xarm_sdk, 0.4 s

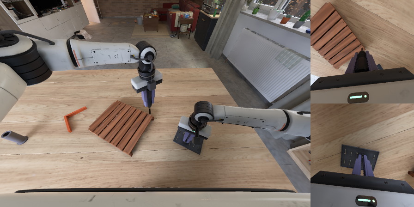R 359 -171 20, 0 0 -100, 44 90 0, 8. L 506 33 159, -1 0 -100, 57 -82 0, 29. Base. Head 0 50. Camera 147 0 578, 64 0 -77, 0 -100 0
right.set_servo_cartesian([359.1, -170.8, 20.4, -179.8, -0.1, 154.2])
right.set_gripper_position(56)
left.set_servo_cartesian([505.9, 32.9, 159.4, -179.9, 0.4, 34.5])
left.set_gripper_position(194)
base.move(0.0, 0.0, 0.0)
head.move(-0.1, 50.0)

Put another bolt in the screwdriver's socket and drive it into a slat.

right.set_servo_cartesian([359.2, -170.0, 16.0, -179.8, -0.1, 154.2])
right.set_gripper_position(61)
left.set_servo_cartesian([505.9, 32.8, 157.8, -179.9, 0.4, 34.5])
left.set_gripper_position(0)
